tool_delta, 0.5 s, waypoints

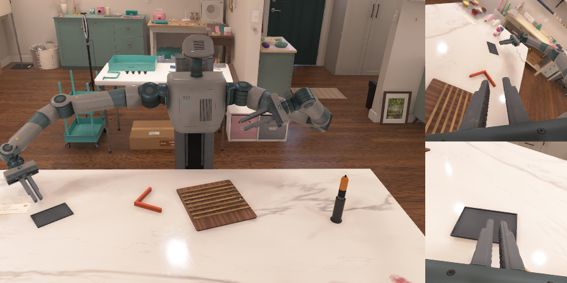R -709 946 1306, 63 51 -58, -71 8 -70, 11. L 147 626 1397, -90 42 -10, -37 -65 66, 24. Base. Camera 1775, 1 45 89, 100 -3 0

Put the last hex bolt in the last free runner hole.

R465538492498505490500 L500500500500500500500 B500500500
